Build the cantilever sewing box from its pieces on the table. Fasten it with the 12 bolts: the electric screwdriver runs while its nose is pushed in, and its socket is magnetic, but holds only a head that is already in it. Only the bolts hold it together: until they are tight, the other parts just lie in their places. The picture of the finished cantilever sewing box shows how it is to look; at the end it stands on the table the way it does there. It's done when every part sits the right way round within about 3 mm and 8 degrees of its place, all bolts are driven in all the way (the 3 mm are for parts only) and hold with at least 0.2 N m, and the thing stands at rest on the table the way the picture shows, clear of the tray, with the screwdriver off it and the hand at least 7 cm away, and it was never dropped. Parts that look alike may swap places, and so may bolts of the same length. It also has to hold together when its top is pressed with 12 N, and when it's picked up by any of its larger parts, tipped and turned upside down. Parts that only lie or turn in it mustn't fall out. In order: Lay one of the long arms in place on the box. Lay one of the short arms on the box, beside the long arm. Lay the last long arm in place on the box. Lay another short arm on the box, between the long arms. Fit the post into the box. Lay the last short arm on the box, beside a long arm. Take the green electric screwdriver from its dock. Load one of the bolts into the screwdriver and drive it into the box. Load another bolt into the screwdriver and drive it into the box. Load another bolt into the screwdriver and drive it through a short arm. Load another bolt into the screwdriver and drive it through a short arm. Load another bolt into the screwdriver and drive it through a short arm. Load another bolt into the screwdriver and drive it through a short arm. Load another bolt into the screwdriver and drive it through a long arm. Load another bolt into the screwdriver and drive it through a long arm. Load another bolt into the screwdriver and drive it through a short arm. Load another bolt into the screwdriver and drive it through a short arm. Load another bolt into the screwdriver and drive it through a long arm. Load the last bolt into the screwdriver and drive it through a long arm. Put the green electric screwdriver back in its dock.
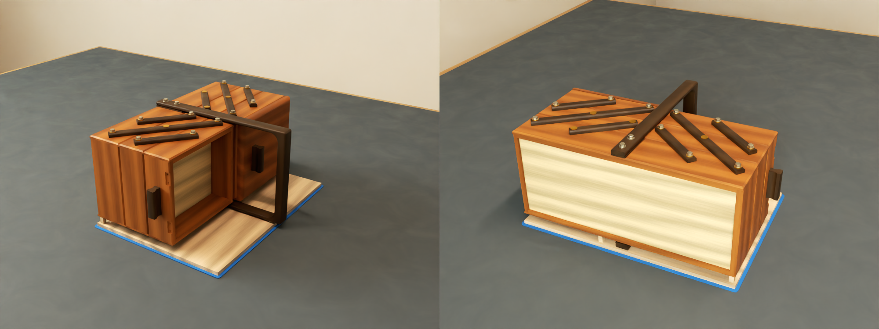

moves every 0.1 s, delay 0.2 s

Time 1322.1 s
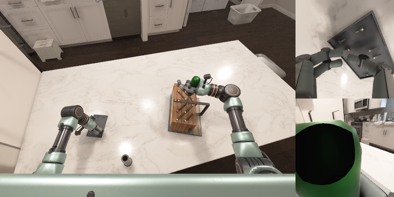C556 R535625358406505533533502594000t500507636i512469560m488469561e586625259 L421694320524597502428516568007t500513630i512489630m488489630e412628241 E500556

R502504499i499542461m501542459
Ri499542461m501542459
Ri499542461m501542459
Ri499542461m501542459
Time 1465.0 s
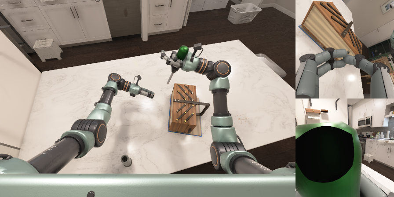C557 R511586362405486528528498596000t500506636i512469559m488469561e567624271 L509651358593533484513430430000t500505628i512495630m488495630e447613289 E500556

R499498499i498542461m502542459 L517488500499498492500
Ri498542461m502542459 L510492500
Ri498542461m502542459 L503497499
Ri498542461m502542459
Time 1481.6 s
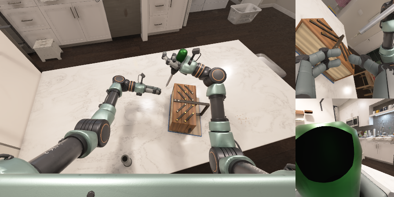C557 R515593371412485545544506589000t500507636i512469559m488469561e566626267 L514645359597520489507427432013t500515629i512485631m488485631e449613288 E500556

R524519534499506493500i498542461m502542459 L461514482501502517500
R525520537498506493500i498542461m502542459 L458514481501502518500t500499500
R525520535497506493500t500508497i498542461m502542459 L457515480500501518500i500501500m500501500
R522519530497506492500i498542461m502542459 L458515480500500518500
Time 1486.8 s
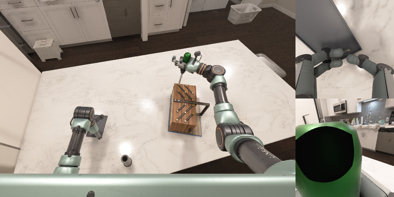C557 R533620398417503556556501583000t500506636i512469559m488469561e572615285 L420694315489599493574503433006t500512629i512489630m488489631e424632238 E500556

R499500499i498542461m502542459
R499500499i498542461m502542459
Ri498542461m502542459
R499499499i498542461m502542459
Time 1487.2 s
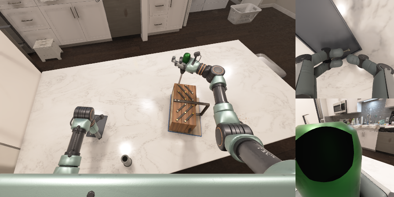C557 R532621398417503556556501583000t500506636i512469559m488469561e572615285 L420694315489599493574503433006t500512629i512489630m488489631e424632238 E500556

R499500498i498542461m502542459
Ri498542461m502542459
R500500498i498542461m502542459
R501499499i498542461m502542459
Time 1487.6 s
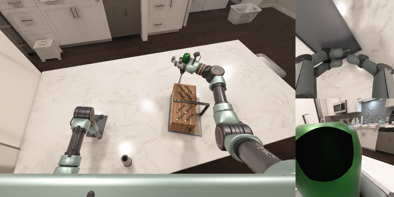C557 R532622398417503556556501583000t500506636i512469559m488469561e572615285 L420694315489599493574503433006t500512629i512489630m488489631e424632238 E500556

R501499499i498542461m502542459
R500499500i498542461m502542459
R499500500i498542461m502542459
R499500499i498542461m502542459
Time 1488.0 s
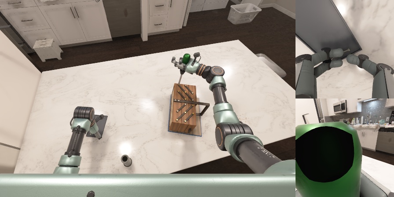C557 R533622398417503556556501583000t500506636i512469559m488469561e572615285 L420694315489599493574503433006t500512629i512489630m488489631e424632238 E500556

Ri498542461m502542459
R500500498i498542461m502542459 L500499500
Ri498542461m502542459
Ri498542461m502542459
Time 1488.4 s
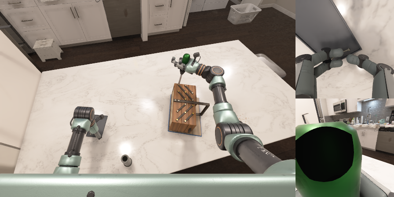C556 R532622399417503556556501583000t500506636i512469559m488469561e572615286 L420694315489599493574503433006t500512629i512489630m488489631e424632239 E500556

Ri498542461m502542459
Ri498542461m502542459
Ri498542461m502542459
Ri498542461m502542459
Ri498542461m502542459
Ri498542461m502542459
Ri498542461m502542459
R500501499i498542461m502542459
R500502499i498542461m502542459
R500503498i498542461m502542459
R500503498i498542461m502542459
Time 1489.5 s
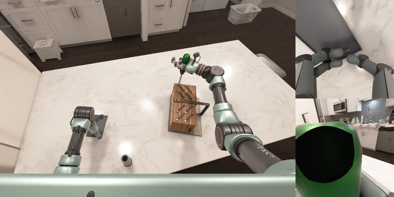C556 R532623399417504556556501583000t500506636i512469559m488469561e572615286 L421694316489599493574503433006t500512629i512489630m488489631e424632239 E500556

R500504499i498542461m502542459
R501504499i498542461m502542459
Ri498542461m502542459
Ri498542461m502542459
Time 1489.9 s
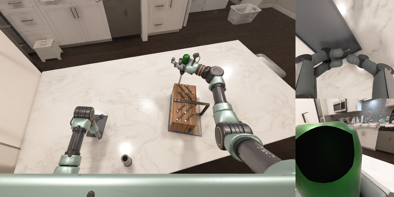C556 R532623399417504556556501583000t500506636i512469559m488469561e572615286 L421694316489599493574503433006t500512629i512489630m488489631e425632239 E500556

Ri498542461m502542459
Ri498542461m502542459
Ri498542461m502542459
R500503498i498542461m502542459
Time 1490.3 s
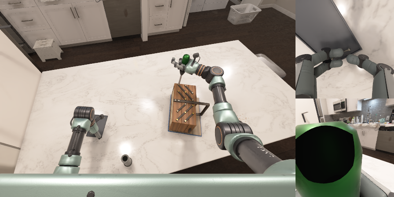C556 R533624399417504556556501583000t500506636i512469559m488469561e572615286 L421694316489599493574503433006t500512629i512489630m488489631e425632239 E500556

R500504498i498542461m502542459
R501505498t500508496i498542461m502542459
Ri498542461m502542459
Ri498542461m502542459
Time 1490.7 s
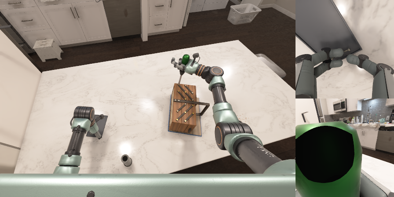C556 R532624399417504556556501583000t500506636i512469559m488469561e572615286 L421694316489599493574503433006t500512629i512489630m488489631e425632239 E500556

Ri498542461m502542459
R501505498i498542461m502542459
Ri498542461m502542459
Ri498542461m502542459
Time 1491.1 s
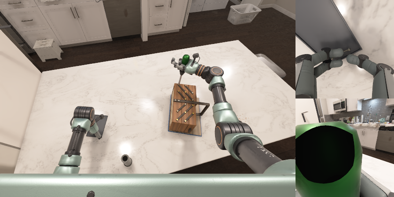C556 R532624399417505556556501583000t500506636i512469559m488469561e572615287 L421694316489599493574503433006t500512629i512489630m488489631e425632239 E500556

Ri498542461m502542459
Ri498542461m502542459 L501501499
R501505498i498542461m502542459 L501502497500499501500
Ri498542461m502542459 L500502497500498501500
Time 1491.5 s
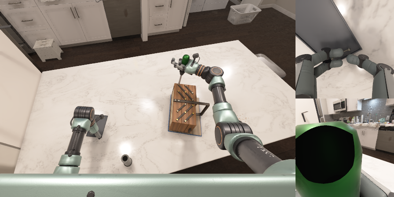C556 R532624399417505556556501583000t500506636i512469559m488469561e572615287 L421694316489599493574503433006t500512629i512489630m488489631e425632239 E500556

R501505498i498542461m502542459 L500502497500498500500
Ri498542461m502542459 L500503498
Ri498542461m502542459 L501504499500499500500
Ri498542461m502542459 L502504500
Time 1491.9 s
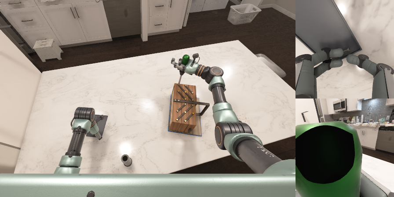C556 R532624399417505556556501583000t500506636i512469559m488469561e572615287 L421695315489599493575504434006t500512629i512489630m488489631e425632239 E500556

R501505498i498542461m502542459 L502504500
Ri498542461m502542459 L501503499
R501505498i498542461m502542459 L500502499
Ri498542461m502542459 L500502499
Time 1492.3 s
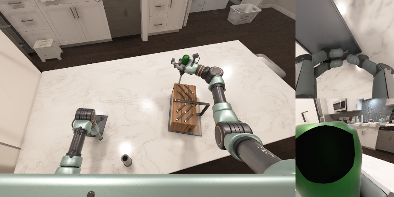C556 R532624399417505556556501583000t500506636i512469559m488469561e572615287 L421697315489599492576504435006t500512629i512489630m488489631e426632239 E500556

Ri498542461m502542459 L500502499
Ri498542461m502542459 L500499500
Ri498542461m502542459
Ri498542461m502542459
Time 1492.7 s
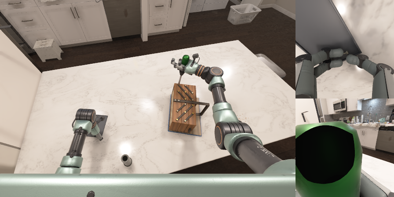C556 R532625399417505556556501583000t500506636i512469559m488469561e571614287 L421698315489599493576504435005t500511628i512489630m488489631e425632239 E500556

R501505498i498542461m502542459 Lt500501501
Ri498542461m502542459
Ri498542461m502542459
Ri498542461m502542459 L500500499t500501501
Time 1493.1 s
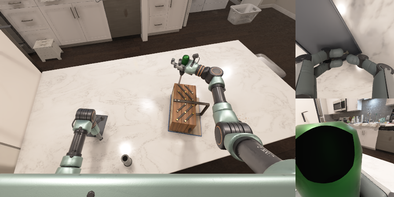C556 R532625399417505556556501583000t500506636i512469559m488469561e572614287 L421697315489599492576504435006t500512629i512489630m488489631e426632239 E500556

R501505498i498542461m502542459
Ri498542461m502542459
Ri498542461m502542459
R501505498i498542461m502542459
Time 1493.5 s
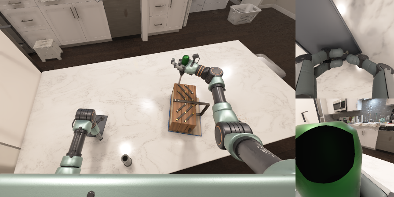C556 R532625399417505556556501583000t500506636i512469559m488469561e572614287 L421697315489599493576504435006t500512629i512489630m488489631e425632239 E500556

Ri498542461m502542459
Ri498542461m502542459 L500501499t500502502
Ri498542461m502542459
Ri498542461m502542459 L500502499
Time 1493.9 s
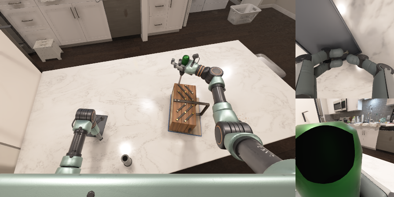C556 R532625399417505556556501583000t500506636i512469559m488469561e572614287 L421697315489599492576504435006t500512629i512489630m488489631e425632239 E500556

Ri498542461m502542459
Ri498542461m502542459
Ri498542461m502542459
Ri498542461m502542459
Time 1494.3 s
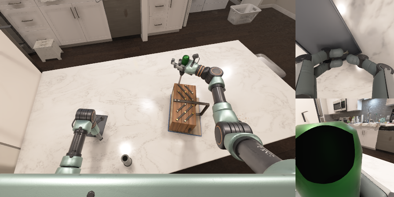C556 R532625399417505556556501583000t500506636i512469559m488469561e571614287 L421698315489599492576504435006t500512629i512489630m488489631e425632239 E500556

R501506498i498542461m502542459
Ri498542461m502542459
Ri498542461m502542459 Lt500500501i500501499m500501499
Ri498542461m502542459 Lt500498499i500502499m500503499
Ri498542461m502542459 Lt500497498i500503498m500503498
Ri498542461m502542459 Lt500496498i500503498m500503498
Ri498542461m502542459 Li500503499m500503499
